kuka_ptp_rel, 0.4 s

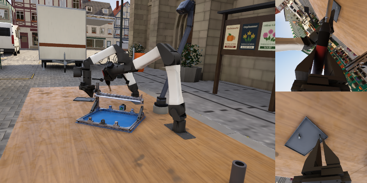R joints -7 21 97 61 89 -40, 383 -364 40, 1 1 -100, -55 84 0, 10. L joints 60 12 108 -16 94 42, 320 -182 208, 55 -81 -23, 54 55 -64, 31. Camera 655 1112 408, -39 -90 -21, -92 39 5

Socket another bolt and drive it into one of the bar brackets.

R: PTP_REL {A1 -0.77, A2 0.40, A3 -0.50, A4 0.22, A5 0.46, A6 -2.69}
R: GRIP(9.5)
L: GRIP(21.0)
